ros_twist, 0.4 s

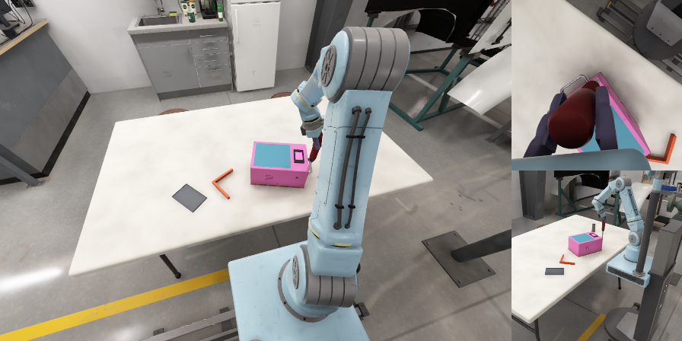R 462 -195 1067, -30 -31 -90, -73 69 0, 34. Base. Camera 13 166 1567, 61 -16 -78, -25 -97 0

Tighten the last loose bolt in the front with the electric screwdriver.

twist: {linear: {x: 0.001, y: 0.002, z: -0.002}, angular: {x: -0.01, y: 0.00, z: -0.01}}
gripper: {position: 0.000}
cmd_vel: {linear: {x: 0.000, y: 0.000}, angular: {z: 0.000}}
